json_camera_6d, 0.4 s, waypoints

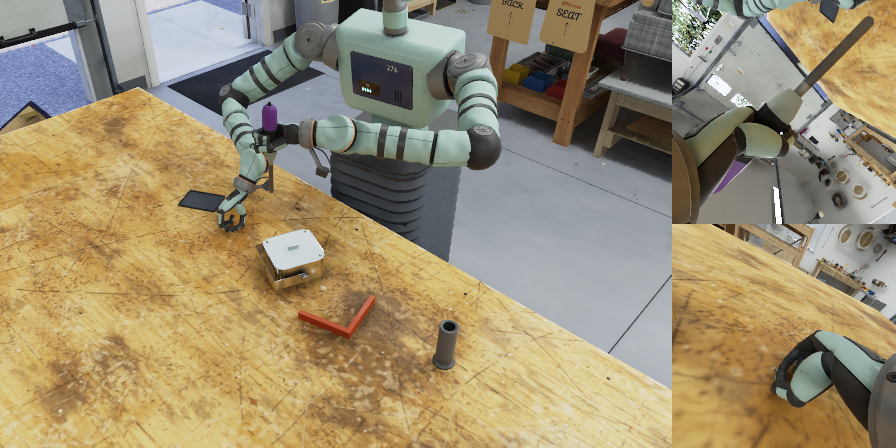R -277 21 1655, 11 94 32, -91 22 -34, 0, tips 15 33 90, 16 44 92, 6 37 59. L -187 -170 1303, -87 35 -34, 48 54 -69, 0, tips 31 -55 85, 17 -30 60, 5 -29 59. Base. Camera 1026, 0 -79 -61
{"right": {"position": [-0.277, 0.021, 1.655], "rotation": [0.395, 0.251, -0.884, -0.912, 0.223, -0.344], "gripper": 0.000, "thumb": [0.015, 0.033, 0.090], "index": [0.016, 0.044, 0.092], "middle": [0.006, 0.037, 0.059]}, "left": {"position": [-0.187, -0.170, 1.303], "rotation": [0.054, 0.768, 0.638, 0.484, 0.539, -0.690], "gripper": 0.000, "thumb": [0.031, -0.055, 0.085], "index": [0.017, -0.030, 0.060], "middle": [0.005, -0.029, 0.059]}, "base": [0.000, 0.000, 0.000]}

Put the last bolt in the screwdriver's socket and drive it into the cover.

{"right": {"position": [-0.277, 0.010, 1.648], "rotation": [0.395, 0.250, -0.884, -0.912, 0.223, -0.345], "gripper": 0.000, "thumb": [0.015, 0.034, 0.090], "index": [0.016, 0.043, 0.091], "middle": [0.006, 0.036, 0.061]}, "left": {"position": [-0.187, -0.171, 1.303], "rotation": [0.061, 0.766, 0.640, 0.479, 0.540, -0.692], "gripper": 0.000, "thumb": [0.029, -0.062, 0.081], "index": [0.018, -0.039, 0.043], "middle": [0.005, -0.038, 0.048]}, "base": [0.000, 0.000, 0.000]}
